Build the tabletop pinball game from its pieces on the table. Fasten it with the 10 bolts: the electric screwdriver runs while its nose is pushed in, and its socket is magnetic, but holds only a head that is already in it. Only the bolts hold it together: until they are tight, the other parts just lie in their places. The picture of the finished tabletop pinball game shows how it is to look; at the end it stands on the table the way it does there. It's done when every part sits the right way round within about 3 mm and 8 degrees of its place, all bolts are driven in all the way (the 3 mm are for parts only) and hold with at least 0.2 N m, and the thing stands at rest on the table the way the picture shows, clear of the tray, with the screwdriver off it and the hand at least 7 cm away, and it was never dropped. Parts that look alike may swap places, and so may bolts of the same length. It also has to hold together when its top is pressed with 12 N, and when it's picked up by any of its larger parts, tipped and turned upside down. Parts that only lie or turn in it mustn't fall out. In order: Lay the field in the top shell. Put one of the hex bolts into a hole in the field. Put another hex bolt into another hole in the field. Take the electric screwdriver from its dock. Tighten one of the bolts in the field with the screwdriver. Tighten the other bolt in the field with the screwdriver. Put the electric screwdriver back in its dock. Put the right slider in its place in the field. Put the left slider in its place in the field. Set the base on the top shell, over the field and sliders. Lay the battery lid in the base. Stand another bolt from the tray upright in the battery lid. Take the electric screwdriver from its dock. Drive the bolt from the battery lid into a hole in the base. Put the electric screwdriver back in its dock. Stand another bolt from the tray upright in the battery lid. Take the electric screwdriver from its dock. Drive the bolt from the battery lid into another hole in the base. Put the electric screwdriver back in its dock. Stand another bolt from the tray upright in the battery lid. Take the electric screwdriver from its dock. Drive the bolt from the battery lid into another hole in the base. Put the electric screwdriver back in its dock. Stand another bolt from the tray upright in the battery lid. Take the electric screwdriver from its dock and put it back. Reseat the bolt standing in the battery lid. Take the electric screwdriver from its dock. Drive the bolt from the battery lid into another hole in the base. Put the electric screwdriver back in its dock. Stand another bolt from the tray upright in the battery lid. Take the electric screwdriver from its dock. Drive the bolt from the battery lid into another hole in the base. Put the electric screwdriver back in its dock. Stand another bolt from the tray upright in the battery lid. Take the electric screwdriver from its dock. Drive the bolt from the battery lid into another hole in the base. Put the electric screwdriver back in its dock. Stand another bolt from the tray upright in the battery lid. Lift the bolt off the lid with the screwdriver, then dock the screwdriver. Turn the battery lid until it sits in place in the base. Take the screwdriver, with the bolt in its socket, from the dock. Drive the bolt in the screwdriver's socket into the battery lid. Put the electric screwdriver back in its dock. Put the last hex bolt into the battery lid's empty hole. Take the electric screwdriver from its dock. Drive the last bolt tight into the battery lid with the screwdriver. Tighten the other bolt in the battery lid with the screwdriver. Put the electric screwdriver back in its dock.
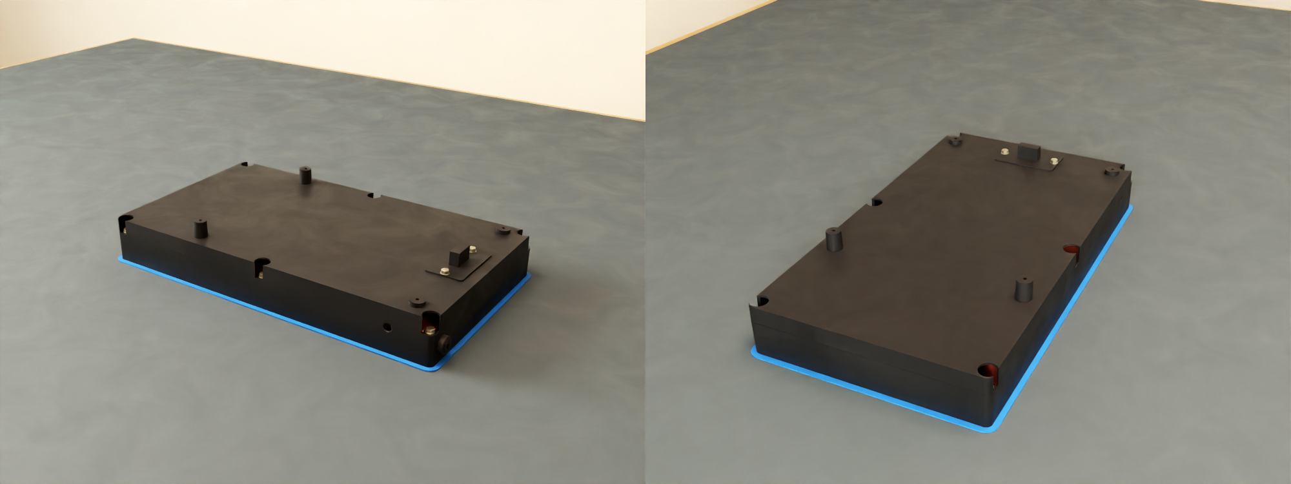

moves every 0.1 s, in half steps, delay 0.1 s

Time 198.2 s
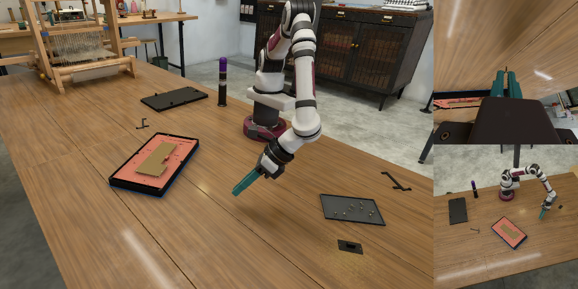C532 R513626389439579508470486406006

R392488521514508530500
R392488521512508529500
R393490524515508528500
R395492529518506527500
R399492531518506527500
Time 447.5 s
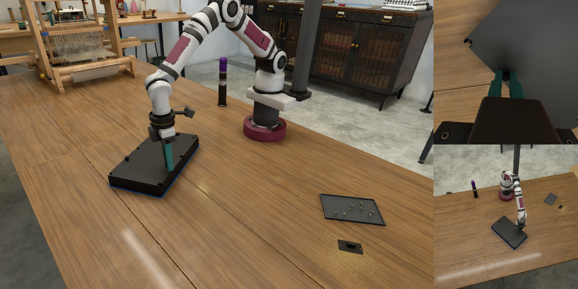C532 R469628420504600501456501590011

R495500502
hold
R495502502501500503500
R495504502503500504500
R495504502502500505500
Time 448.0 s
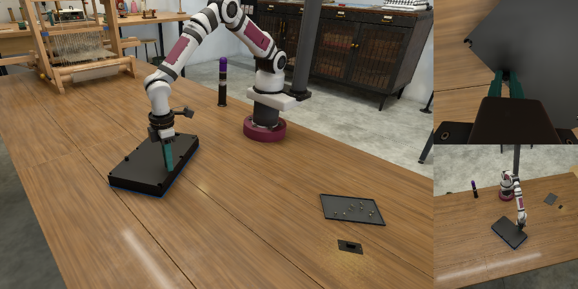C532 R469628420504600501456501590011

R495504502502500505500
R496504503502500505500
hold
R497506501
R499506502503500504500
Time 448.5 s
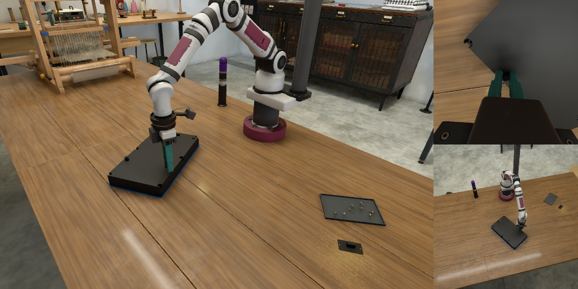C532 R469629420501600502456499590011

hold
hold
hold
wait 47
R499506502500498500515
R499506502500498500513
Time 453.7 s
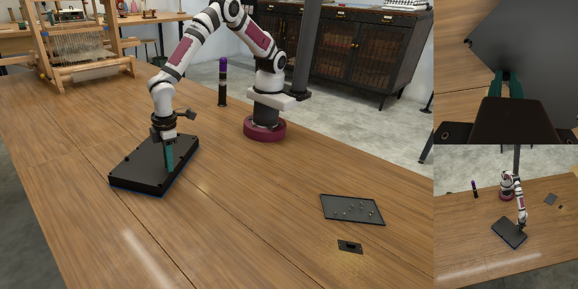C532 R469629420500600502456498590011

hold
hold
hold
hold
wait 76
R501492498
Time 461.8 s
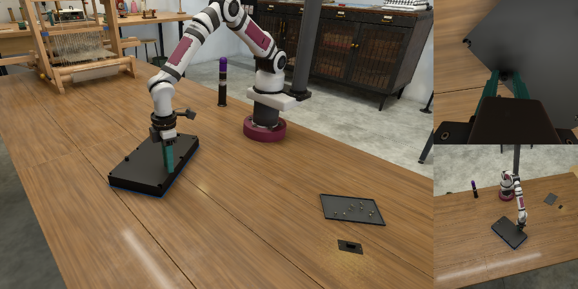C532 R468629420500600502456498590023

R504476497
R510466489500498500500
R520464479500496500506
R538472461500490500500
R558480444500484500500
